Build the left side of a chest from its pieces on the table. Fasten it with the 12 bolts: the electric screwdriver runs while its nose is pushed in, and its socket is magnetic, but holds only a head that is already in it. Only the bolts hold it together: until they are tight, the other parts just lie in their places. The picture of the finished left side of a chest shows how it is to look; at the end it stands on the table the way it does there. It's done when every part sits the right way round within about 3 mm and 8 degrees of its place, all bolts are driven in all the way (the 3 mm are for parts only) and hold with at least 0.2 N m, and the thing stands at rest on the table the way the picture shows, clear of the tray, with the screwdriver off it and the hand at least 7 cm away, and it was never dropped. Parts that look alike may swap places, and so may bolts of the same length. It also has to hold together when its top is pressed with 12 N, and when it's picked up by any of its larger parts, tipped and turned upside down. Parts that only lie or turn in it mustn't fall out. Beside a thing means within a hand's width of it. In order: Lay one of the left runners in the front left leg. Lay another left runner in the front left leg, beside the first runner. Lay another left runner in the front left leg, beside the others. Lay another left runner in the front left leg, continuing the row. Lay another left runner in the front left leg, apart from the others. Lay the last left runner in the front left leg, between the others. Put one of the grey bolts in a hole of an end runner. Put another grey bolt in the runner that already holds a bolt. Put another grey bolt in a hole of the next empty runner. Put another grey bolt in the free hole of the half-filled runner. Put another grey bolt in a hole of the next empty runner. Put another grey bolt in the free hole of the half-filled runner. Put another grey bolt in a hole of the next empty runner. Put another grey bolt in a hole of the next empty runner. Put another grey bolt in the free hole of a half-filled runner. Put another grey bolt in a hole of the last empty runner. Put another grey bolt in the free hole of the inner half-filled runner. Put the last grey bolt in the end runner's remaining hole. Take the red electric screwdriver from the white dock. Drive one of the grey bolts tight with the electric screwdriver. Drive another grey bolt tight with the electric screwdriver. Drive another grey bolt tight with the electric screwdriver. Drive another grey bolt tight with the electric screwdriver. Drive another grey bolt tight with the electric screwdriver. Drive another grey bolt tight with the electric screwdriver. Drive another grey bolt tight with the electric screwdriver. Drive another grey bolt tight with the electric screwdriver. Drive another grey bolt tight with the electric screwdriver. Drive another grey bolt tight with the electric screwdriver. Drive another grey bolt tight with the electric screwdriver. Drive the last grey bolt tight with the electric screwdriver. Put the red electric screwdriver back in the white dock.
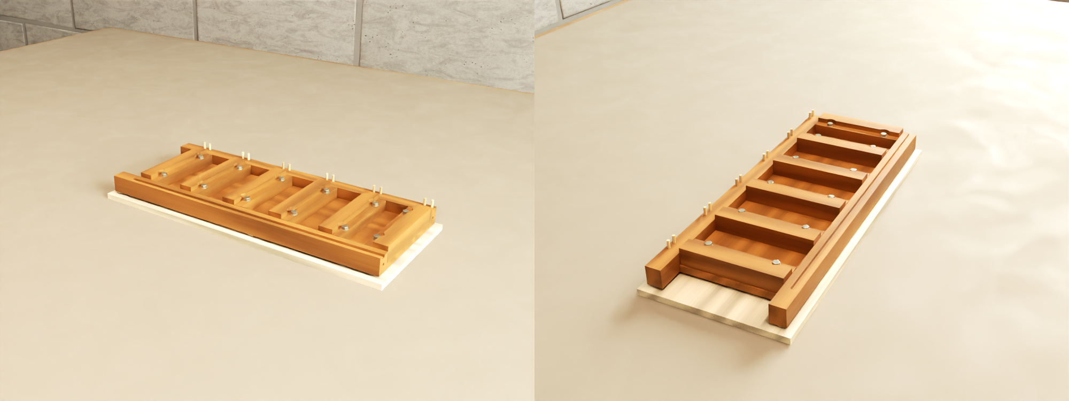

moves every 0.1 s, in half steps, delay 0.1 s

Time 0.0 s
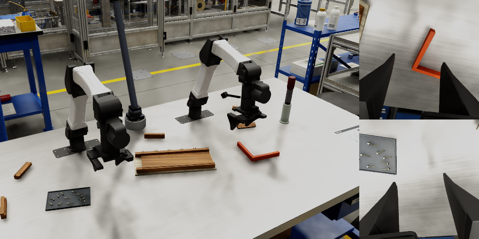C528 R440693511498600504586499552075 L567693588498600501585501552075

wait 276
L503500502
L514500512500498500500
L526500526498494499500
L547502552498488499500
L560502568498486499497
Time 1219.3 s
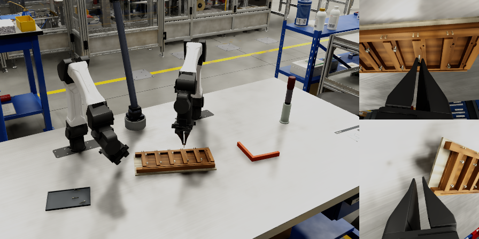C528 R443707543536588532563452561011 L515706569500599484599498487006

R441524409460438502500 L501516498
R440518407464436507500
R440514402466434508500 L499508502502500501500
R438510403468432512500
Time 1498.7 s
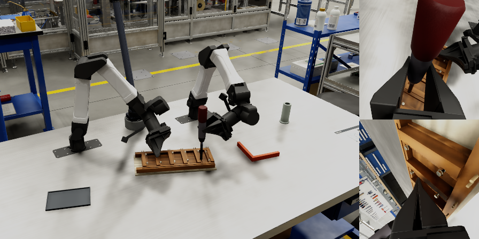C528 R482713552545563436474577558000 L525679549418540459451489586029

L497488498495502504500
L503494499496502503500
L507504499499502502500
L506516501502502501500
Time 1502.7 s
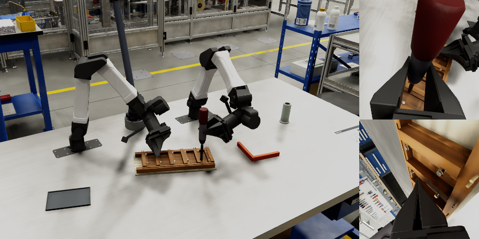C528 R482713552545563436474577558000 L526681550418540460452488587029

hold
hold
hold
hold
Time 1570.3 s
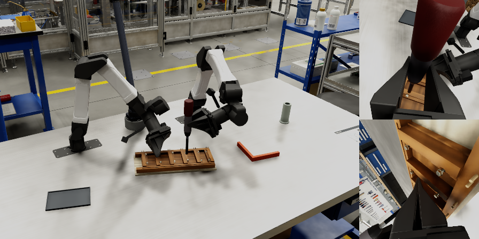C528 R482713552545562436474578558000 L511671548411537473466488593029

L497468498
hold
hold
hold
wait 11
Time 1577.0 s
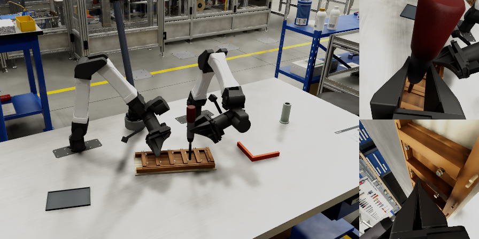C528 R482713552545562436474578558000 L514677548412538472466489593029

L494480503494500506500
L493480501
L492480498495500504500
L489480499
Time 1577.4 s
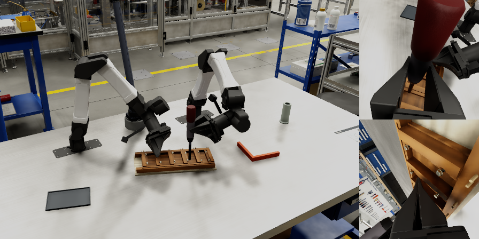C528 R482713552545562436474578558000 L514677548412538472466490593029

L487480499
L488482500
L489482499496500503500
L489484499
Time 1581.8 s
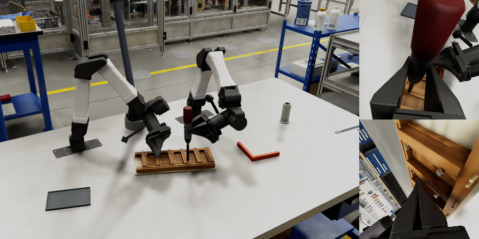C528 R482713552545562436474578558000 L511678548413541472465490593029

L507504499499502502500
L505514498502502501500
L508528498504500497500
L512544500508500493500
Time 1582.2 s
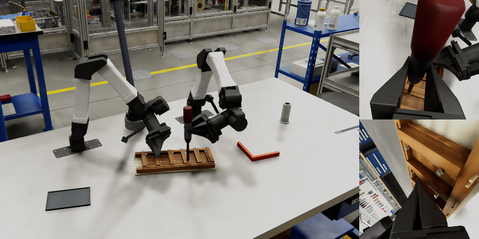C528 R482713552545562436474578558000 L512678548413541473466490594029

L512560502510500490500
L513576505513502485500
L512590507516502479500
L513602510518502476500
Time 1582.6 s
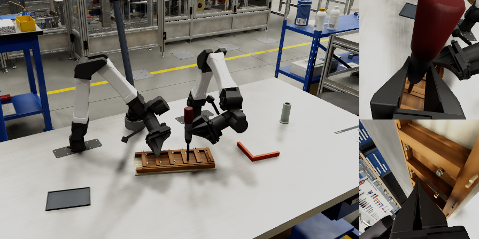C528 R482713552545562436474578558000 L513680548413540473466489594029

L514612512520502472500
L514620515521502471500
L517624514522504469500
hold
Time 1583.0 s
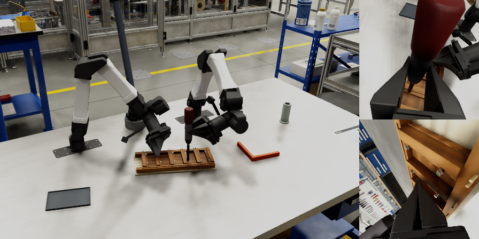C528 R482713552545562436474578558000 L513680548412540472465489593029

L510624515
hold
hold
hold
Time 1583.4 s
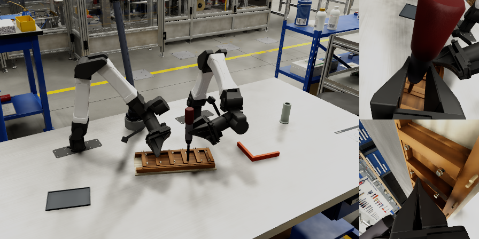C528 R482713552545562436474578558000 L513680548412539473466489593029

L513624514
hold
hold
hold
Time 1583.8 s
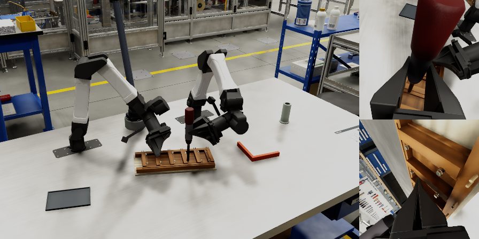C528 R482713552545562436474578558000 L513680548412539473466489593029

hold
hold
hold
hold
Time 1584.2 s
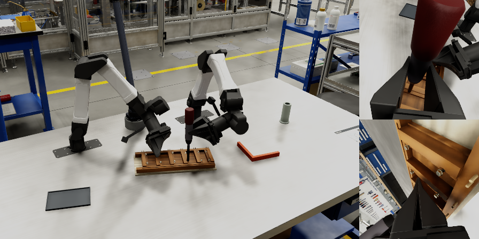C528 R482713552545562436474578558000 L513680548412539473466489593029

hold
hold
hold
hold
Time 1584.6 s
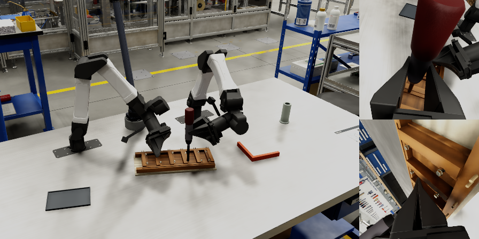C528 R482713552545562436474578558000 L513680548412540473466489593029

hold
hold
hold
hold
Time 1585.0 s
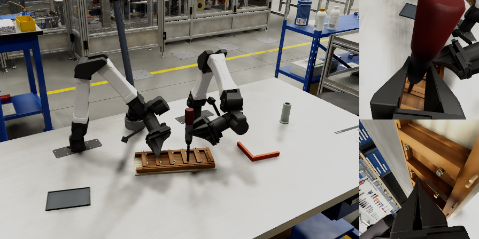C528 R482713552545562436474578558000 L513681548412540473466489593029

hold
hold
hold
hold
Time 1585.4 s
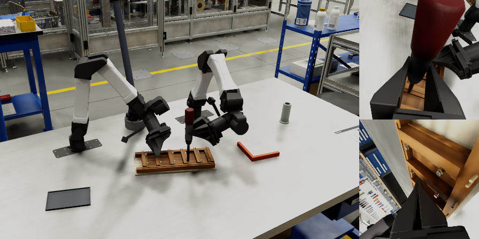C528 R482713552545562436474578558000 L513681548412540473466489593029

hold
hold
hold
hold
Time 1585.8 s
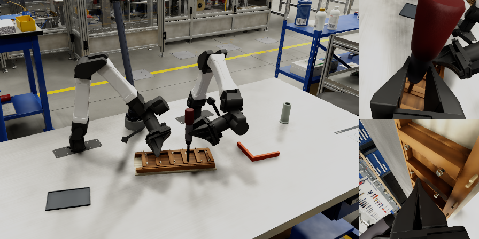C528 R482713552545562436474578558000 L513681548412540473466489593029

hold
hold
hold
hold
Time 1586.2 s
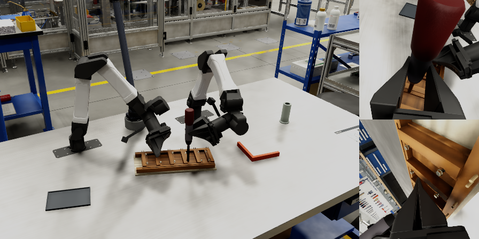C528 R482713552545562436474578558000 L513681548412540473466489593029

hold
hold
hold
hold
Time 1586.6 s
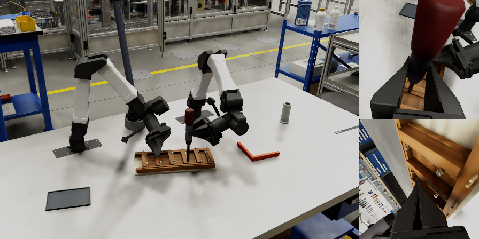C528 R482713552545562436474578558000 L513681548412540473466489593029

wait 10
L513614514
L511608513520504468500
L510598510518504469500
L511582509515502474500
L510566506512502479500
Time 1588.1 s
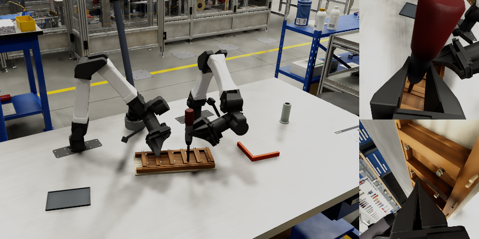C528 R482713552545562436475578558000 L513681548412540473466489593029

L504546505507502483500
L501530503504502489500
L502514501501500494500
L497496501497502498500
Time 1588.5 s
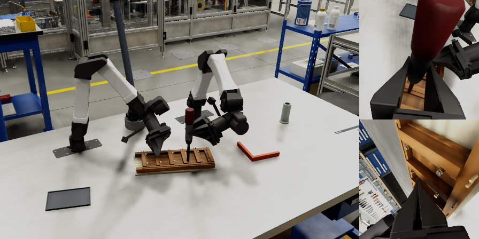C528 R482713552545562436475578558000 L513680548412538472466489593029

L498480499494500503500
L495466497492500507500
L497450498489498512500
L497438498485500514500
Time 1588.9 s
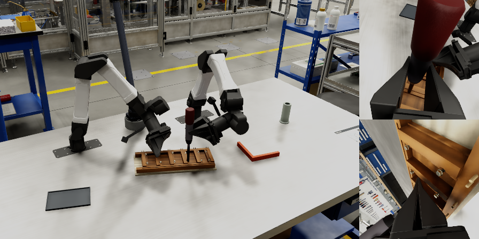C528 R482713552545562436475578558000 L513679548411537473466489593029

L494424499483500518500
L492412498481500521500
L494402499479498525500
L496406500480500523500
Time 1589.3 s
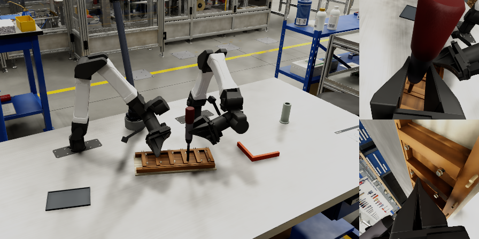C528 R482713552545562436475578558000 L512676548410534472466489594029

L496418500483500518500
L495430502
L496438503489500508500
L497444501491500504500
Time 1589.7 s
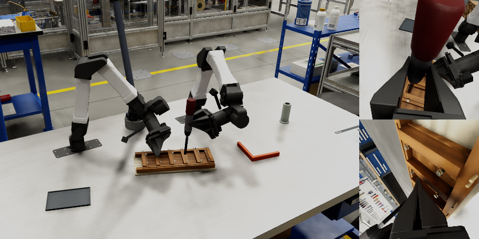C528 R482713552545562436475578558000 L512669548409529470466491594029

L499450502495500502500
L493456501495502502500
L484460500494506499500
L475468495493506501500
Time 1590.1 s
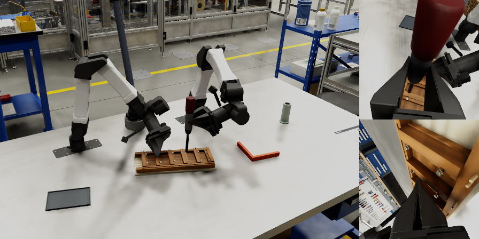C528 R482713552545562436475578558000 L512668548411534471466489593029

L459476491494510503500
L446482490494512506500
L441480490492512509500
L449478492492510509500
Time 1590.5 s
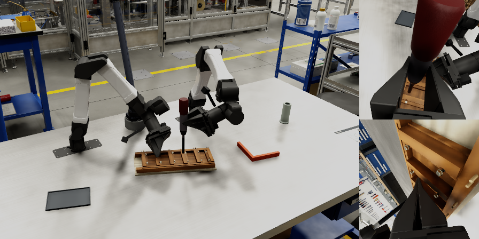C528 R482713552545562436475578558000 L504670547411539479472489595029

L464480495
L480482495
L490480497491502511500
L495472497
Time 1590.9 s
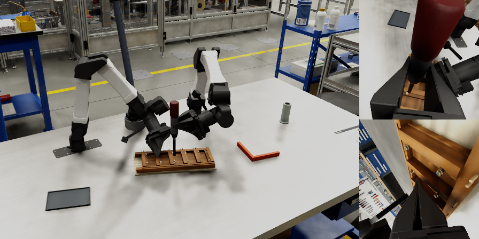C528 R482713552545562436475578558000 L498673547410540482475488596029

hold
hold
hold
hold
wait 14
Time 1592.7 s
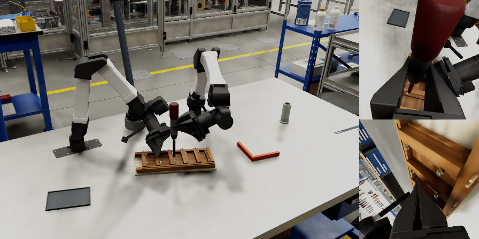C528 R482713552545562436475578558000 L498674547410540482476488596029

hold
hold
hold
hold
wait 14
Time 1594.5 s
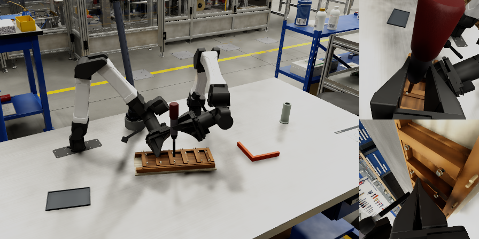C528 R482713552545562436475578558000 L498674547410540482476488596029

hold
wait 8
L497466496
L500468496489500512500
L498472495
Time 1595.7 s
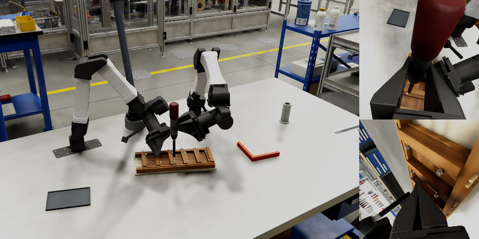C528 R482713552545562436475578558000 L499674547410540482476488596029

L499478493
L499482493
L501482494489500512500
L502482497
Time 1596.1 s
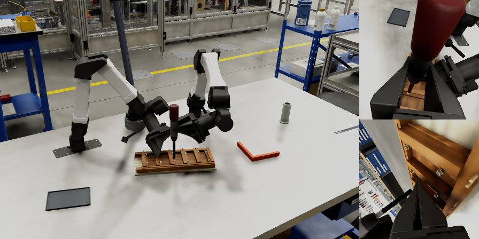C528 R482713552545562436475578558000 L499676546410539482476488596029

L501480498490500510500
L502476497
L504474497
L505474496
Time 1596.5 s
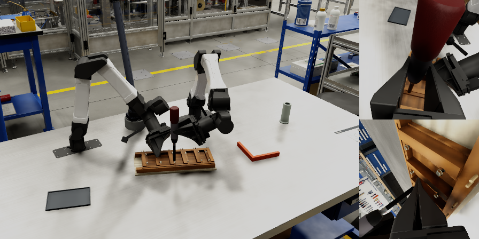C528 R482713552545562436475578558000 L500678546410539482476489596029

L506472494492500509500
L507472495
L509472496
L512474495
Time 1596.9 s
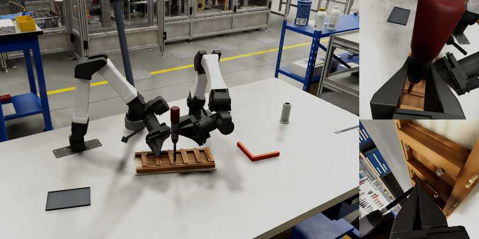C528 R482713552545562436475578558000 L500678546410539482476489597029

L512474495
L506474497
L499472502
L495472502492500507500
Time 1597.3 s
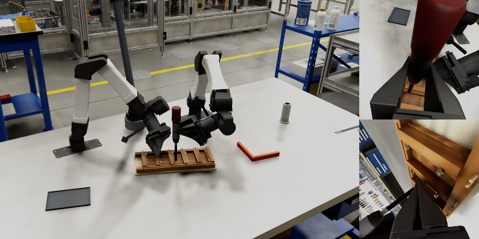C528 R482713552545562436475578558000 L501677546409538482476489597029

L496474503493500505500
L493474501
L491474500
L489474499493500505500
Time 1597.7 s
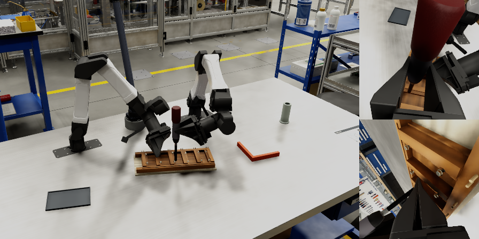C528 R482713552545562436475578558000 L500677547409538482476489597029

L489474499
L488476500
L488478500494500503500
L489480499
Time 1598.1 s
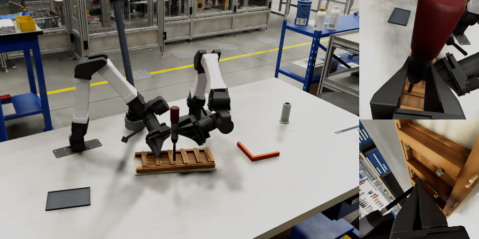C528 R482713552545562436475578558000 L499678547410539481475490596029

L488482500494502503500
L488482500
L487484502
L487484502
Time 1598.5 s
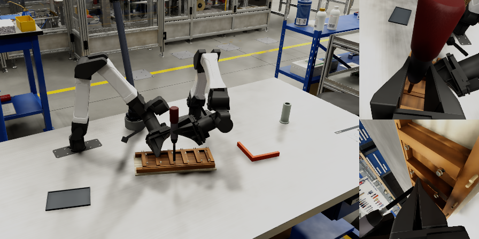C528 R482713552545562436475578558000 L499678546410540481475489596029

L486486501494504503500
hold
hold
hold
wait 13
